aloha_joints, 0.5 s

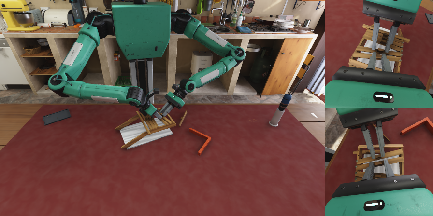R joints 52 32 -76 103 -96 64 -50, 473 0 100, -20 56 -81, 94 34 0, 30. L joints 54 48 -94 119 -142 24 19, 462 36 100, 29 -75 -59, -93 -36 0, 16. Torso joints 693. Base. Camera 1194 -165 700, -77 21 -60, 25 97 1
[0.946, 0.837, -1.642, 2.070, -2.478, 0.410, 0.324, 0.15, 0.910, 0.566, -1.322, 1.794, -1.673, 1.116, -0.864, 0.28, 0.693, 0.000, 0.000, 0.000]

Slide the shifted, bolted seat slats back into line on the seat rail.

[0.954, 0.829, -1.660, 2.058, -2.465, 0.420, 0.314, 0.00, 0.911, 0.562, -1.323, 1.789, -1.672, 1.117, -0.865, 0.07, 0.692, 0.000, 0.000, 0.000]
